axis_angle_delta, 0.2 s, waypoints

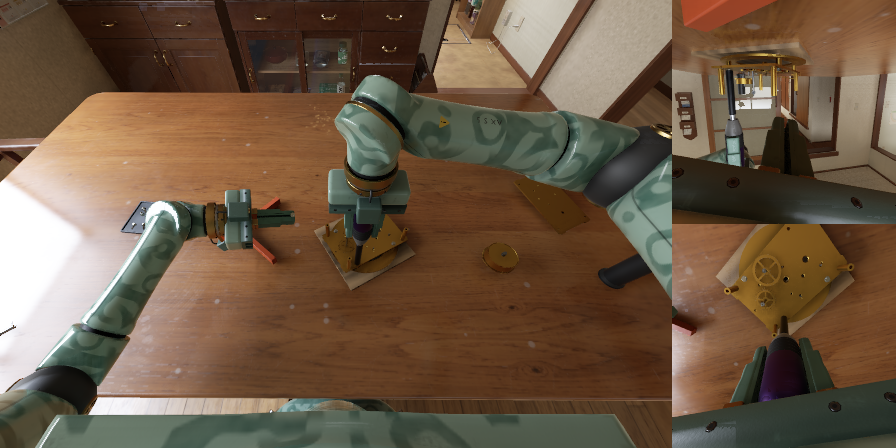R 420 -46 154, -1 0 -100, -1 -100 0, 33. L 488 98 96, 20 -96 -21, 96 15 22, 3. Base. Head 0 55. Camera 167 0 533, 57 0 -82, 0 -100 0

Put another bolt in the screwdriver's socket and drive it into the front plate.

right position: 0.0 0.0 -0.4; rotation: 0.62 0.71 -0.34 0.2; gripper: 0.0
left position: -0.3 -1.6 0.4; rotation: -0.54 0.82 0.18 11.0; gripper: 0.0
